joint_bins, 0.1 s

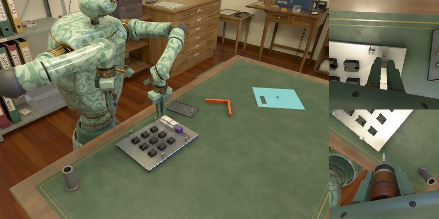R joints 134 67 -101 132 -109 117 -10, 378 -275 249, 0 0 -100, 57 -82 1, 38. L joints 111 6 -112 96 -106 81 -142, 453 -18 72, -1 0 -100, 44 90 0, 12. Torso joints 231. Base. Camera 930 -903 775, -38 73 -57, 89 45 -1

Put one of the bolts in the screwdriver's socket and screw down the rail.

128 128 128 128 128 128 128 64 127 128 127 127 127 127 125 28 128 128 128 128
